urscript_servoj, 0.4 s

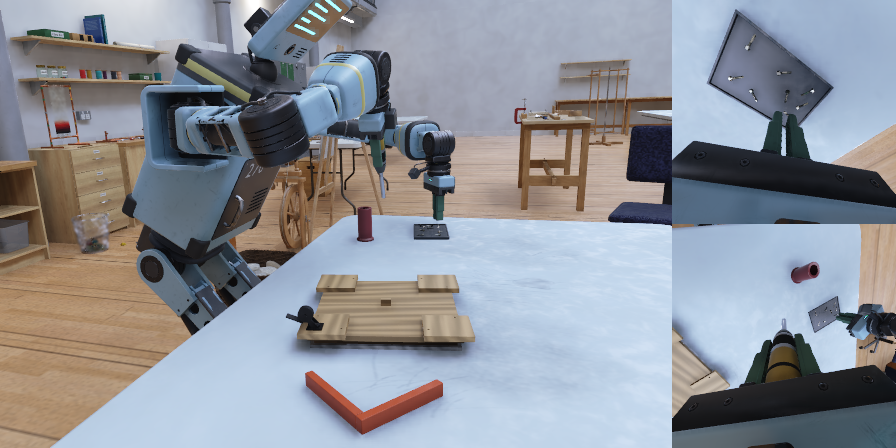R joints 118 39 -68 115 -77 86 -103, 441 -83 250, -1 40 -92, 1 92 40, 30. L joints 104 43 -82 95 78 -88 82, 540 238 41, 0 1 -100, -51 86 0, 7. Torso joints 364. Base. Camera 694 -1209 385, -30 92 -24, 95 30 -4
servoj([2.0579, 0.6824, -1.1885, 2.0064, -1.3453, 1.5041, -1.7897]) # right
rq_move(186) # right
servoj([1.8108, 0.7546, -1.4230, 1.6600, 1.3614, -1.5405, 1.4298]) # left
rq_move(238) # left
set_torso([0.364])
set_base([0.000, 0.000, 0.0000])

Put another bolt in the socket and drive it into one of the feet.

servoj([1.9576, 0.8655, -1.0865, 1.9391, -1.2529, 1.4663, -2.0437]) # right
rq_move(254) # right
servoj([1.8103, 0.7566, -1.4225, 1.6621, 1.3604, -1.5388, 1.4294]) # left
rq_move(235) # left
set_base([0.000, 0.000, -0.0001])
